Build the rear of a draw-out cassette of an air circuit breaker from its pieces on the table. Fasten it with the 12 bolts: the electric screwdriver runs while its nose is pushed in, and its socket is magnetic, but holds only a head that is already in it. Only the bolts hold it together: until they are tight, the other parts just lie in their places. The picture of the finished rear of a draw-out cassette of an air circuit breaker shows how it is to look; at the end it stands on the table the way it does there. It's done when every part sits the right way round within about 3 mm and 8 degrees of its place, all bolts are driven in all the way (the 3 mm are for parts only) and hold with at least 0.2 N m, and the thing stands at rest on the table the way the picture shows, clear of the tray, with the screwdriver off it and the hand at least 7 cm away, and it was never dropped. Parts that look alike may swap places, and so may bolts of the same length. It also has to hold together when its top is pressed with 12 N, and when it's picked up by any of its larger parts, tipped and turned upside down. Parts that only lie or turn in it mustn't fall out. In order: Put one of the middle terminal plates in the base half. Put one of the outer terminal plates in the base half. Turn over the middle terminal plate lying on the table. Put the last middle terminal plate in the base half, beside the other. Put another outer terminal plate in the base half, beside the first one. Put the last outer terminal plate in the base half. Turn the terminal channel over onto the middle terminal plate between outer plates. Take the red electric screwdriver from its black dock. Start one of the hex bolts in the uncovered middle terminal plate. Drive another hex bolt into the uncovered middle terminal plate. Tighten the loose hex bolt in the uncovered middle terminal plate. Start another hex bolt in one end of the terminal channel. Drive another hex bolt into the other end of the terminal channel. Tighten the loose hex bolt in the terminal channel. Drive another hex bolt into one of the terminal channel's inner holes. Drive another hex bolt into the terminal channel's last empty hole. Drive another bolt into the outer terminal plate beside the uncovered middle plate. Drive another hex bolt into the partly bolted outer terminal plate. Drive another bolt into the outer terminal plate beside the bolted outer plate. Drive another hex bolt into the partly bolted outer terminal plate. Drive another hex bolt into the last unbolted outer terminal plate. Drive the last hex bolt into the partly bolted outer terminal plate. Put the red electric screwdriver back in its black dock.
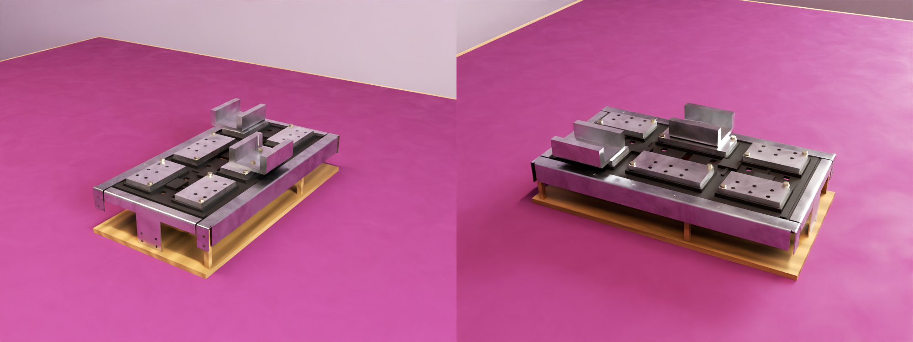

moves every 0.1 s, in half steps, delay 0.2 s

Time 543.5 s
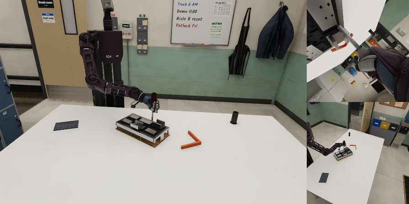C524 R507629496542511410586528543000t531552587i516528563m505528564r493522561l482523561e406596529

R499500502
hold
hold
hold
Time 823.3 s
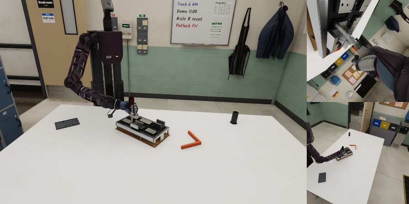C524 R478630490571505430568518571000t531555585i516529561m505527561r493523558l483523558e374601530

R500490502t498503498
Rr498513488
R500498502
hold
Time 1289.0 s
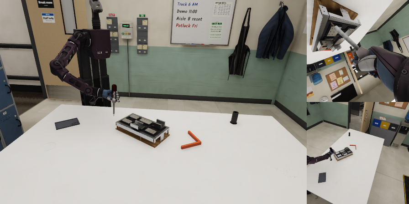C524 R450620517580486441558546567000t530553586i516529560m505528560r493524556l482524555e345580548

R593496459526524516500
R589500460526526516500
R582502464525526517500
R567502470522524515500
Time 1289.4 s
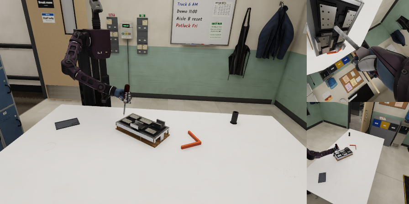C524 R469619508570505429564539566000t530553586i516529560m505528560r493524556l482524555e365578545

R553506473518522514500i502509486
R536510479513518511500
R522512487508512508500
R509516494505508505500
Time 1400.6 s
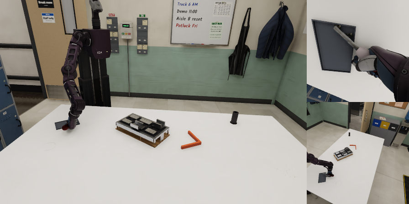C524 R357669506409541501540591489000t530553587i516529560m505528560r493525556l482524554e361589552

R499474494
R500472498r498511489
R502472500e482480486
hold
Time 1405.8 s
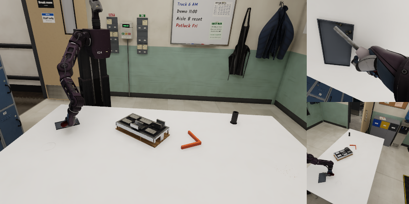C524 R357662505409541501540591489000t530553587i516529560m505528560r493524556l482524554e356584549

R555476526494486510500e514476482
R569472533493482512500e531464476
R578470535493476512500r499511490e548458476
R570472529495474505500e544458479
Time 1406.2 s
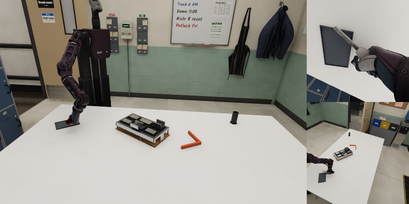C524 R364659507407536493537592489000t530553587i517529560m505528560r493524556l482524554e357581547

R556478520498472500500
R537490508502474491500i501509485e508480490
R520500497505478485500
R505510486509478477500
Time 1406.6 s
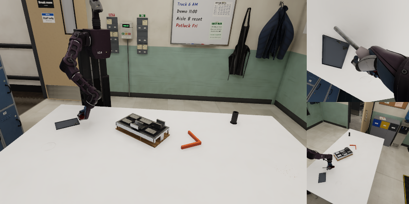C524 R378654512408531475534594491000t530553587i517529560m505528560r493525556l482524554e365574543

R497518480510478471500
R486520475511480467500r499511489
R479520472510482465500
R473522473511482467500
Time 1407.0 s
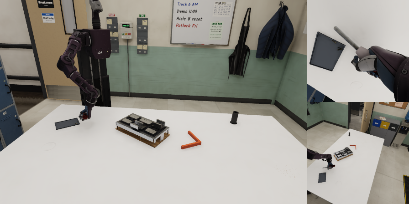C524 R381656510418544463547588502000t530553587i517529560m505528560r493525556l482524554e360572542

R472524476509484469500
R476522479507488476500
R484520485504494483500
R494520493502496489500
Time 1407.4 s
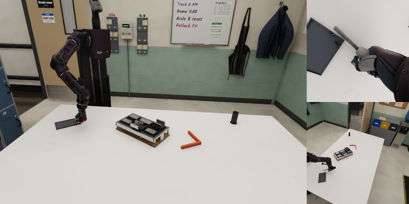C524 R377662504435563458564575515000t530553587i517529560m505528560r493525556l482524554e350571543

R500520500501498494500
R501512504
hold
hold
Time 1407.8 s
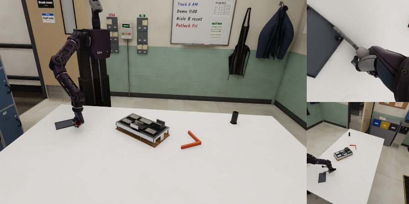C524 R375667501442569457569570519000t530553587i517529560m505528560r493525556l482524554e349573544

hold
Ri500509486
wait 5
Rr498511489
hold
Ri501509486
hold
hold
Rl500511484
hold
hold
Rr499511489
hold
hold
hold
hold
R500502502500500500500
R498508499l499510484
R498510500
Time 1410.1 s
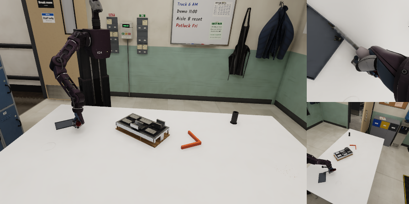C524 R375667501442569457569569519000t530553587i516529560m505528560r493525556l482524554e349574544

R499506502502500500500
R501502504
R501502504500500500500
R500500508
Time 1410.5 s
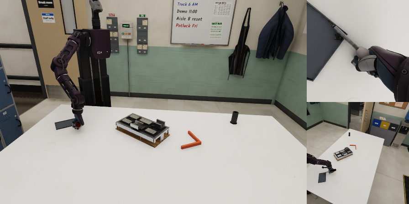C524 R375670501442569457569570519000t530553587i516529560m505528560r493525556l482524554e350575544

R498498511i502509485
R490498511498508499500
R481498509498518499500
R476498510500522500500
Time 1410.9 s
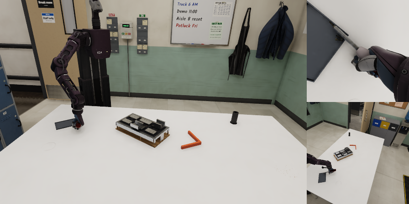C524 R374670502442570458569570520000t530553587i516529560m505528560r493524556l482524554e350575545

R476496510500522500500i501509486
R476496510498522500500
R473498508498522499500
R472498511498522499500
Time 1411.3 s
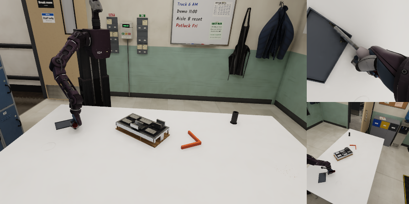C524 R370670504437570466571570512000t530553587i517529560m505528560r493524556l482524554e347575545

R472498511498520500500
R483498508500514500500
R493498504
hold
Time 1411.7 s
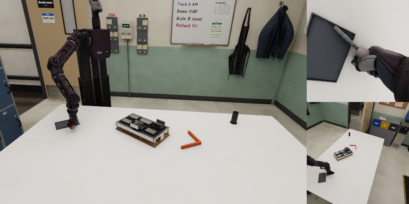C524 R364670505433569475572570500000t530553587i517529560m505528560r493524556l482524554e344574545

hold
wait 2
R500498502498500500500m500511491
hold
hold
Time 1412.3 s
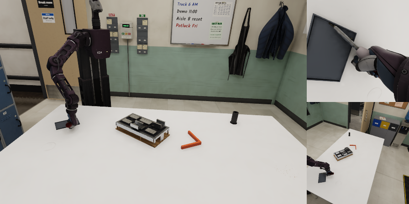C524 R363670506432570477572570499000t530553587i517529560m505528560r493524556l482524554e343574545

hold
hold
hold
hold
Rm499510490
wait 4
R507498503498494499500
R515498503498488499500
R519498502498484500500
R521498501498482500500e511496495
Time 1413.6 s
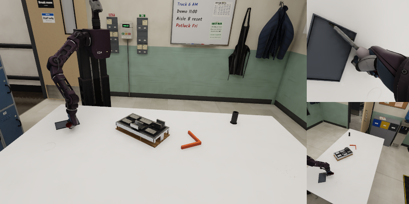C524 R363670506432569476572570499000t530553587i517529560m504528560r493524556l482524554e343574545

R515498503498484500500i501510486
R510498506498490499500
R504498507498494499500
R500498508498494499500m500511490
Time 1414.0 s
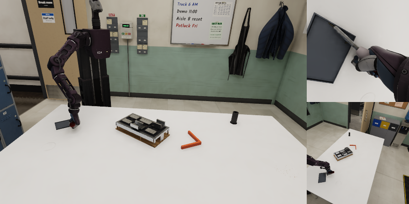C524 R367670506435569468571570507000t530553587i517529560m504528560r493524556l482524554e345574545

hold
hold
Rl500511484
hold
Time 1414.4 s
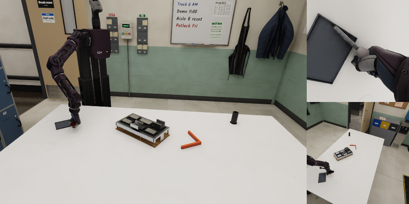C524 R367670507437569465571570510000t530553587i516529560m504528560r493524556l482524554e344573545

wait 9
Rl499510484
Rr498511490
hold
hold
hold
Rm500510490
hold
Rr499511489
R502498501
R499496504498504500500i501510487
R491494506496510499500
R481494509495514497500
R478494511493516497500
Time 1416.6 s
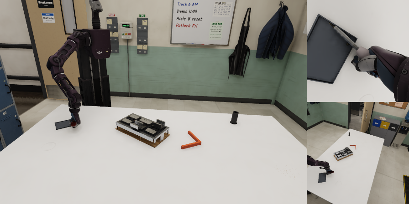C524 R367670507436569466571570509000t530553587i516529560m505528560r492525556l482524554e344573545

R478494513494516499500
R478492513494516499500
R478494511494516499500
R478494511494516499500
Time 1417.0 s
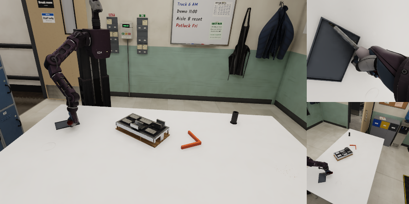C524 R362669509433569471572569499000t530553587i516529560m505528560r493525556l482524554e340572545

R484494510496512499500
hold
Ri501509486
R503498503
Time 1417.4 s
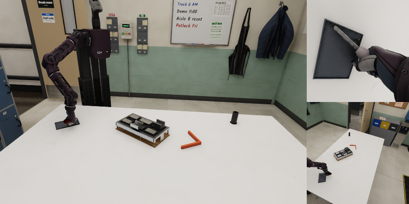C524 R358668511431568476572569489000t530553587i516530560m505528560r493525556l482524554e336571546

hold
hold
Rm500511491
Rr499511489
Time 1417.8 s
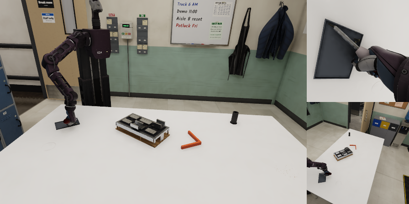C524 R358668511431568476572569489000t530553587i516529560m505528560r493525556l482524554e336571546

hold
hold
hold
Rm500510490
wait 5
R502498501
R510500500500490500500
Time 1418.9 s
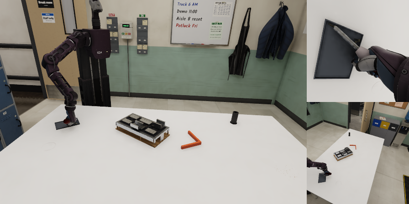C524 R358668511431568476572569490000t530553587i516529560m505528560r493525556l482524554e336571546

R518500500500480500500
R524500498502474500500m499510490
R526502496502474500500l500511484
R524504498502476501500
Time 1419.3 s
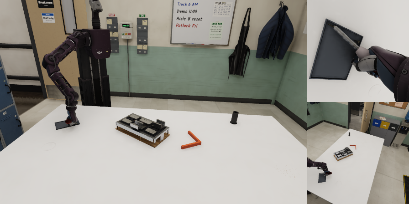C524 R361668510433568470572569496000t530553587i516529560m505528560r493525556l482524554e337571546

R523504501504478501500
R522506505504478501500
R522506505504480501500
R516502506502486501500
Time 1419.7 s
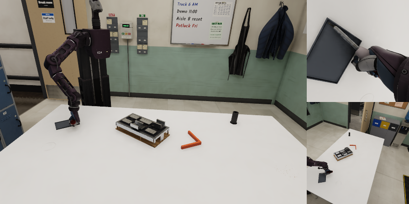C524 R366669510438569462571570511000t530553587i516529560m504528560r493525556l482524554e340572545

hold
hold
Ri501509485
Rm500510490
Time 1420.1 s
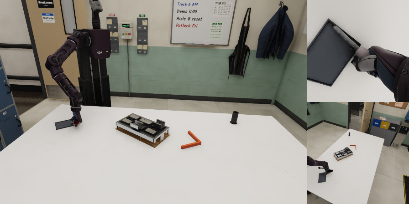C524 R368670511441569459569570519000t530553587i516529560m504528560r493525556l482524554e342573545

Rl499510484
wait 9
Ri501509486
hold
hold
hold
R507500503500494498500
R514500505500486498500
R516498508500482498500
R516498508498484499500
R510498506496490501500
